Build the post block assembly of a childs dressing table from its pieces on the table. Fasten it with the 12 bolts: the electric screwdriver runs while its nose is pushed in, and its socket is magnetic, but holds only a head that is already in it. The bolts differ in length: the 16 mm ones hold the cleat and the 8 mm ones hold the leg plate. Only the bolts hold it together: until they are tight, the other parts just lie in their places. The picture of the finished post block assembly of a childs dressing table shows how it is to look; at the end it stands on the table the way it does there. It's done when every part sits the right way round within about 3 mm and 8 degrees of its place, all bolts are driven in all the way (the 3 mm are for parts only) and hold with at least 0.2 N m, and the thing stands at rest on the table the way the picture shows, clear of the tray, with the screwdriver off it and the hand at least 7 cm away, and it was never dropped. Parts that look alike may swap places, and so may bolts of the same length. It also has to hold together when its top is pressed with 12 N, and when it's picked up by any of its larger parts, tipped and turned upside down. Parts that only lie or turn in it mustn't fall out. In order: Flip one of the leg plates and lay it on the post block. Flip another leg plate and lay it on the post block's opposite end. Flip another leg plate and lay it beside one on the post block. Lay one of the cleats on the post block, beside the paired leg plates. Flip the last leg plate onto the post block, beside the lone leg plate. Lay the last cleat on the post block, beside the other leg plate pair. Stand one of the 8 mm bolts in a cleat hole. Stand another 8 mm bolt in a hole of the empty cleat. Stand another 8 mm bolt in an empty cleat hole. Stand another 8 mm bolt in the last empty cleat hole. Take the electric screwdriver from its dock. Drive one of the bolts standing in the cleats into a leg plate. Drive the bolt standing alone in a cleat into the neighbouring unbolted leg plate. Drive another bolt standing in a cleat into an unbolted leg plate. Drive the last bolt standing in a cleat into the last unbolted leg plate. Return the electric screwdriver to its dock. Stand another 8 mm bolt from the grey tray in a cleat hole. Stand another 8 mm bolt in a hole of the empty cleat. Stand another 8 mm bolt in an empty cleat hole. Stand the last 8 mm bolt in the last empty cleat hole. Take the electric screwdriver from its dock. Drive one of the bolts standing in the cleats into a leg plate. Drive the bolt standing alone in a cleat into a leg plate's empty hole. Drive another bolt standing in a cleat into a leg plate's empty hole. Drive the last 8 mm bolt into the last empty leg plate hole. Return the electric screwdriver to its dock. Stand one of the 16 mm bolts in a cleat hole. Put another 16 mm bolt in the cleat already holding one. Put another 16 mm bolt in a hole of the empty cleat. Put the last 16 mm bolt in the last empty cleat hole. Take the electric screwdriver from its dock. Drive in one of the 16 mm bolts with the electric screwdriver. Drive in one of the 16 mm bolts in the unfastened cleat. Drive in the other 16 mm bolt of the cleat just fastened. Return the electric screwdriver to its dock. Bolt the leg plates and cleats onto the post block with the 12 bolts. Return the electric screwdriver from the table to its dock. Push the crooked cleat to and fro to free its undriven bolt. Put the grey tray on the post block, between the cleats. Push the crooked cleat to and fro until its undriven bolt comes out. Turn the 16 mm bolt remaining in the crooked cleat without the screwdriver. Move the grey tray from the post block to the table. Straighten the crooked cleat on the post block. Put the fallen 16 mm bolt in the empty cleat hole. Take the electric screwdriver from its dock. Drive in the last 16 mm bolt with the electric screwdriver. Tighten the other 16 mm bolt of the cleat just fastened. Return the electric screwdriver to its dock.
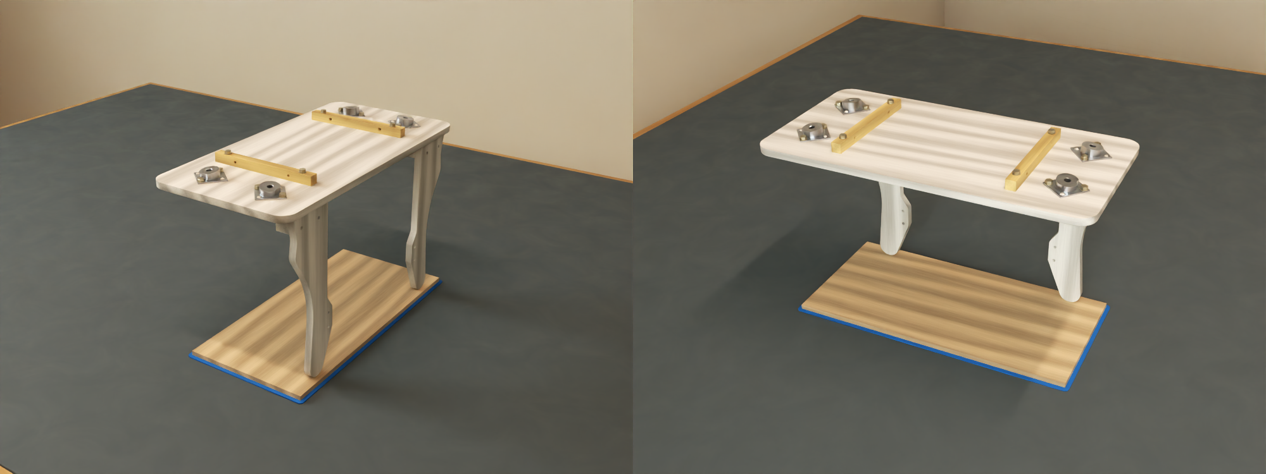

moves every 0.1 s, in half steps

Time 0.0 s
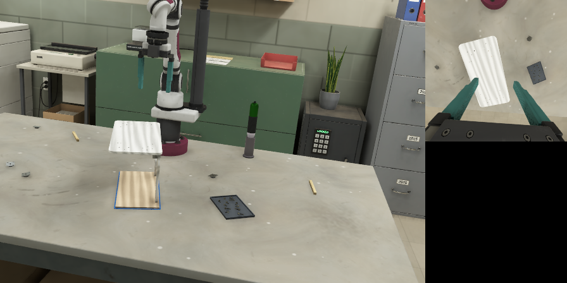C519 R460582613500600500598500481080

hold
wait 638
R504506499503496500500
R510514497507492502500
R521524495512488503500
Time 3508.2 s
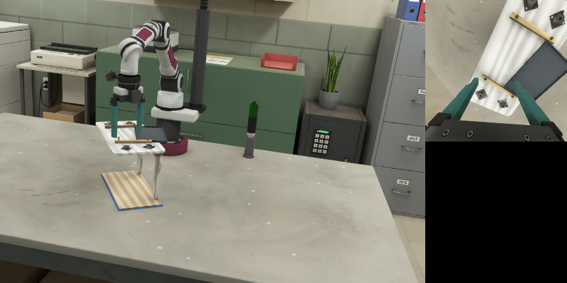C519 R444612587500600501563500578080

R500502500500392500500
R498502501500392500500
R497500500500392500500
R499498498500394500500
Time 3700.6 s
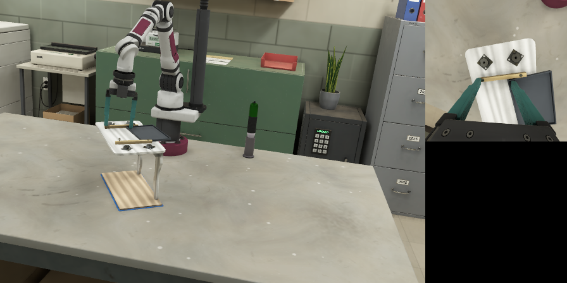C519 R431616617492600500598508516068

hold
hold
hold
hold
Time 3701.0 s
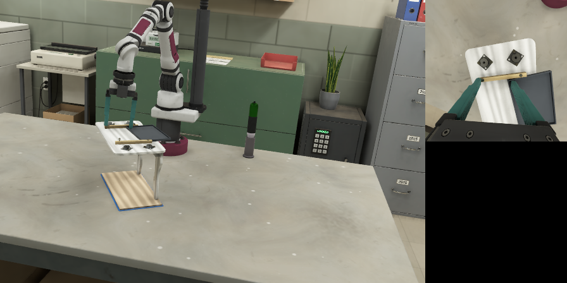C519 R431616617492600500598508516068

hold
hold
hold
hold
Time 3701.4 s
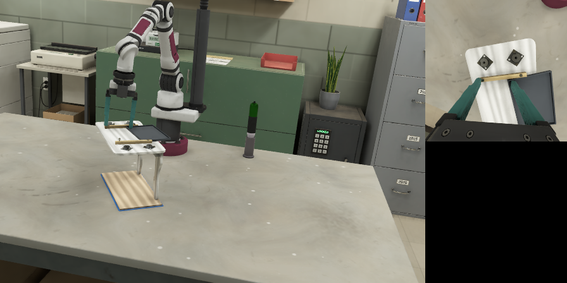C519 R431616617492600500598508516068

hold
hold
hold
hold
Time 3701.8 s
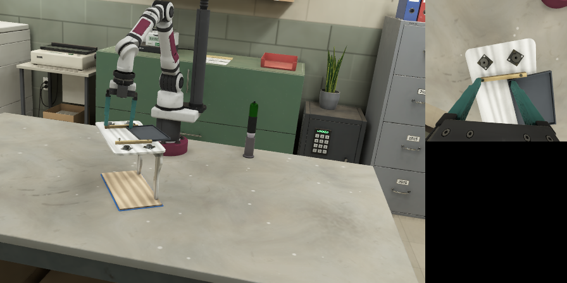C519 R431616617492600500598508516068

hold
hold
hold
hold
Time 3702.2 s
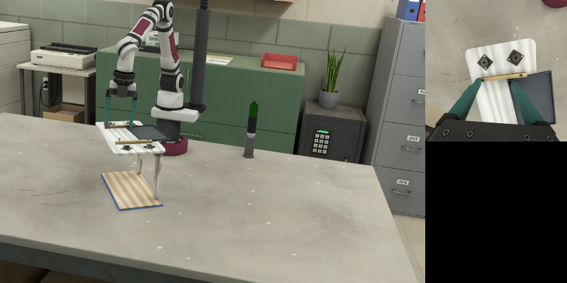C519 R431616617492600500598508516068

hold
hold
hold
hold
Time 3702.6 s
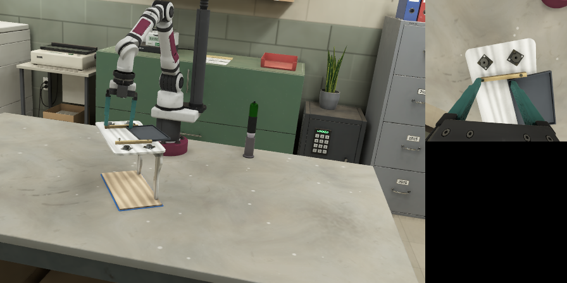C519 R431616617492600500598508516068

hold
hold
hold
hold
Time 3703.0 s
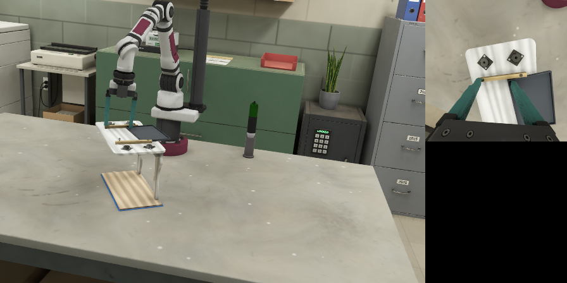C519 R431616617492600500598508516068

hold
hold
hold
hold
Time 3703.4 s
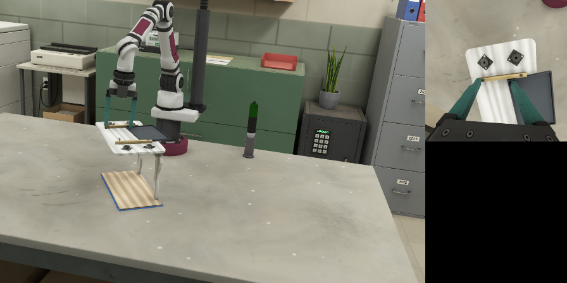C519 R431616617492600500598508516067

hold
hold
R502500496497504500514
hold
hold
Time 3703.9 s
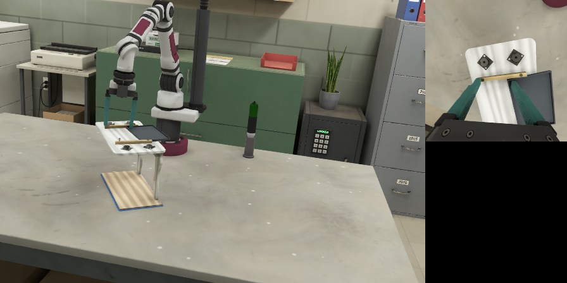C519 R431616617492600500598508516070

hold
hold
R500496500500502500500
R500488500
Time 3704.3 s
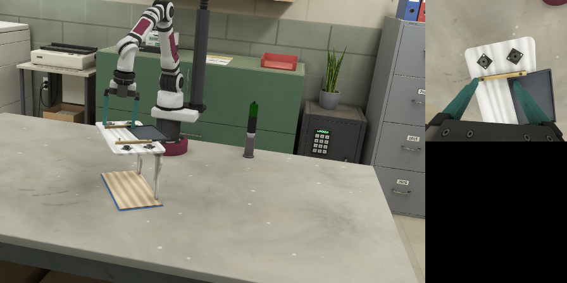C519 R432616617492600499599508514080

R500484500
R501484502500498500500
R501488502503464500500
R500494500506420501460
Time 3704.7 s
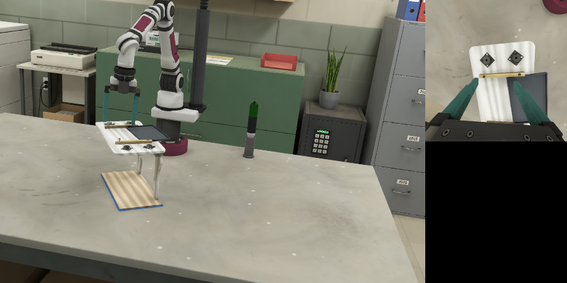C519 R432613617492600499595508532080

R500498500508394501460
R500500500508390501460
R500500500508388501460
R500500500510388503460
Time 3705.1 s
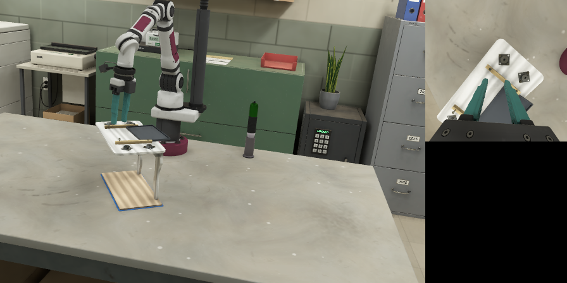C519 R432613616492600500542504590030

R500500500510388503462
R500500497508390501500
R507500470506418498500
R518500434502452496500
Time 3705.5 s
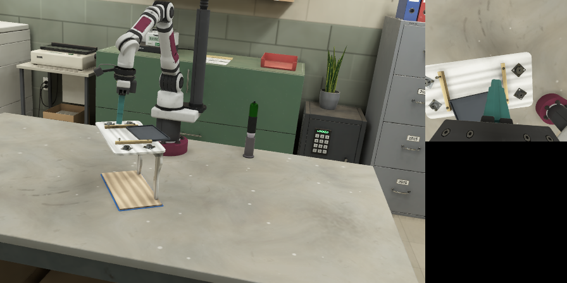C519 R433612612492600500477498597000

R524502412501474494500
R527500405501480494500
R527500403501480494500
R528502400499480496500
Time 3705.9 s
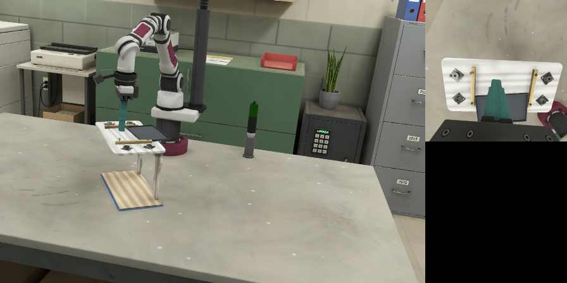C519 R439612593496600502462497592000

R528502400498480494500
R526502404498480494500
R517502435499486496500
R507502472
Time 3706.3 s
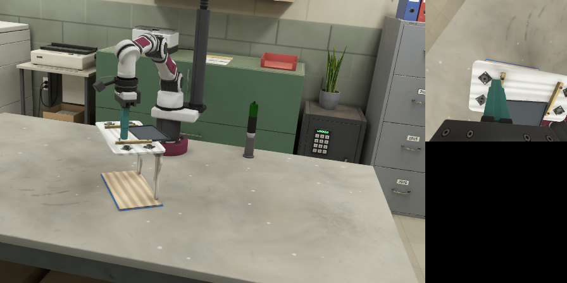C519 R443613577499600502451497587000

R501508492496500498500
R499516496
R499518498
R499514498
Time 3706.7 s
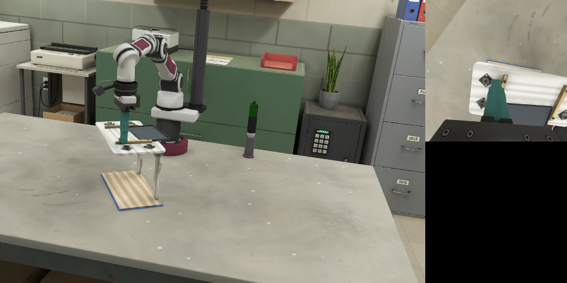C519 R443616577499600501451499587000

R499510498
R497508500
hold
hold
R502500499
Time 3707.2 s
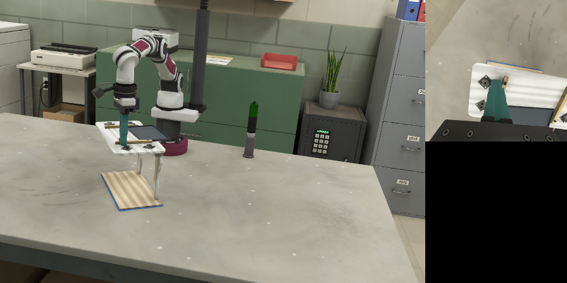C519 R443617576499600501451499587000

hold
hold
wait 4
R498500501500500500514
R498500501500500500512
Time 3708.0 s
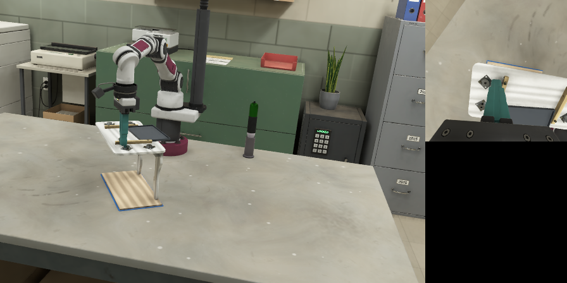C519 R443617576499600501451499587000

hold
hold
hold
hold
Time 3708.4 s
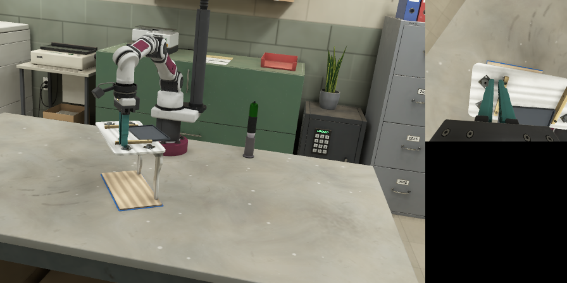C519 R443617576499600500451499587009

R498500501501500502519
hold
hold
R499500498500498500500
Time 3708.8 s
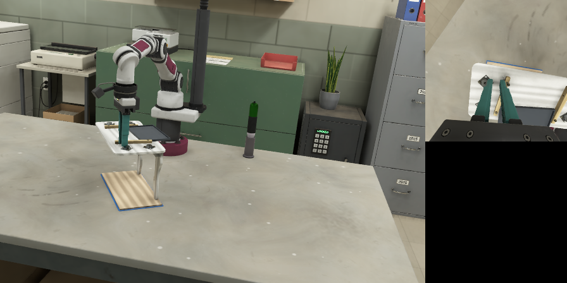C519 R443617576499600501452499588016

hold
hold
hold
hold
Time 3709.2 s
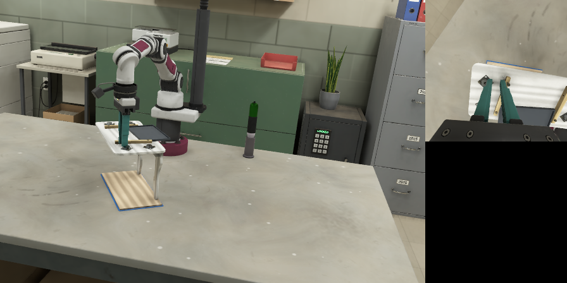C519 R443617577499600501452499588017

hold
hold
hold
hold
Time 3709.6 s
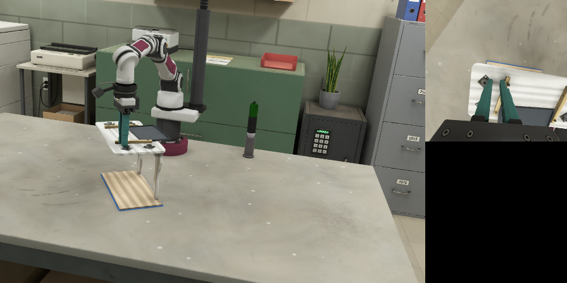C519 R443617577499600501452499588016

hold
hold
hold
hold
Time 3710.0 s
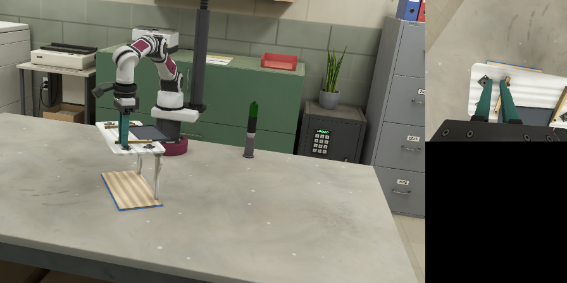C519 R443617577499600501452499588016

hold
hold
hold
hold
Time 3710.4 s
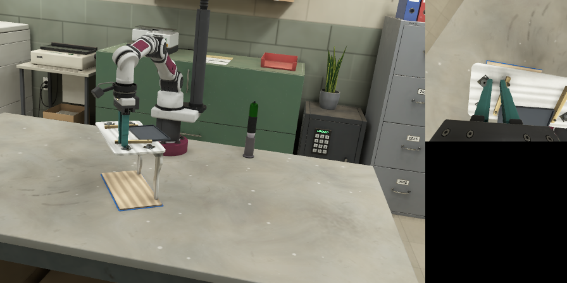C519 R443617577500600501452499588016

hold
hold
hold
hold
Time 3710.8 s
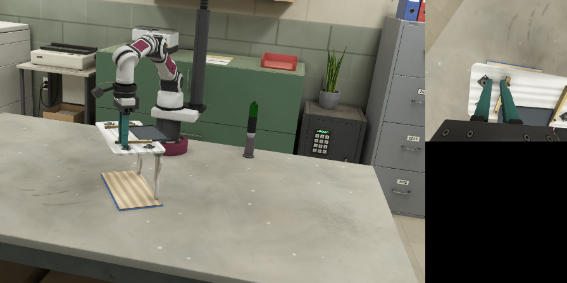C519 R443617577500600501452499588017

hold
hold
hold
hold
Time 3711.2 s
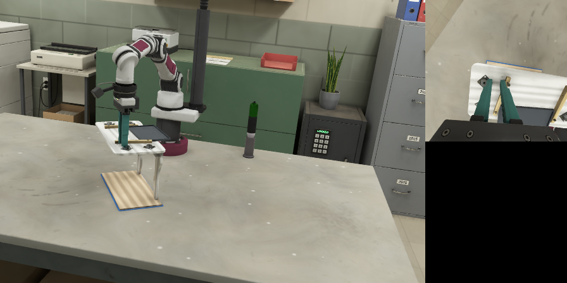C519 R443617577500600501452499588017

hold
hold
hold
hold
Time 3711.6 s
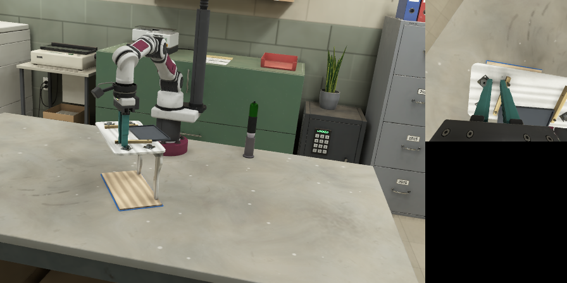C519 R443617577500600501452499588017

hold
hold
hold
hold
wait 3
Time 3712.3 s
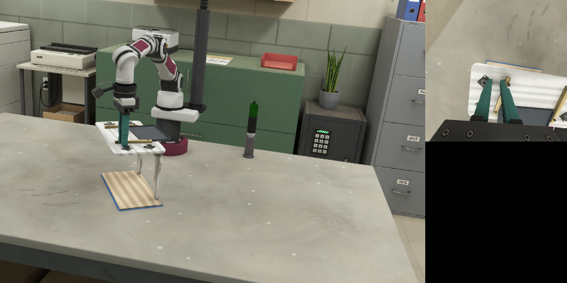C519 R443617577500600501452499588017

hold
hold
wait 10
R499502498
hold
